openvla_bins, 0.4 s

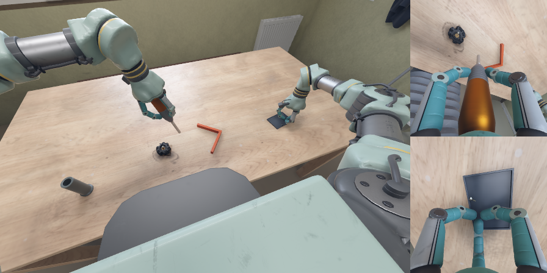R 425 -85 767, -2 69 72, 15 -71 69, 9, tips 0 -13 133, 11 6 133, -11 6 133. L -136 -84 497, 22 50 84, 3 -86 50, 29, tips 0 22 146, 20 -13 146, -19 -11 145. Base. Camera 1354, 0 -57 -82

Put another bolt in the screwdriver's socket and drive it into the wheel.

128 132 134 128 128 128 17 128 128 128 128 128 128 128 128 128 128 128 128 128 128 128 25 128 128 128 128 128 128 128 128 128 128 128 128
